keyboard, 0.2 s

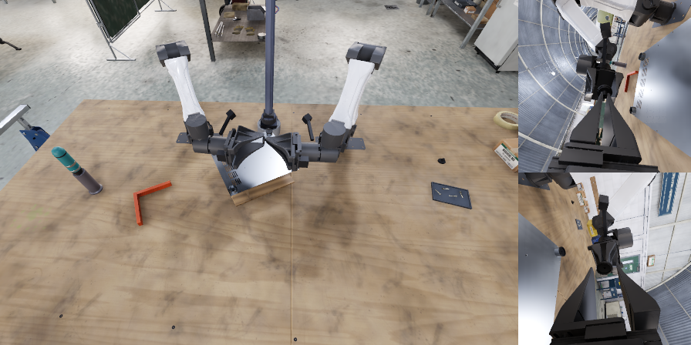R -14 514 539, 98 0 -18, -1 -100 0, 38. L 15 513 536, -100 0 8, 0 100 0, 7. Camera 719, -3 78 62, 100 4 0

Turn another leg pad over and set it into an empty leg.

R> r1 s1 x14 L> x5
